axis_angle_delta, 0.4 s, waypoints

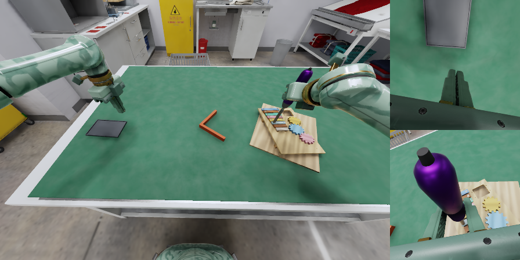R 610 -347 175, 75 -19 -63, -24 -97 0, 30. L 625 305 102, -1 -5 -100, 97 -24 0, 2. Base. Head 0 50. Camera 215 0 454, 65 0 -76, 0 -100 0

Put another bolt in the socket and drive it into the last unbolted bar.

right position: 0.1 -0.1 -0.1; rotation: 0.62 0.71 0.33 0.3; gripper: 0.0
left position: -0.1 -9.2 1.2; rotation: -0.51 0.10 -0.86 7.0; gripper: 0.0
base: 0.0 0.0 0.0
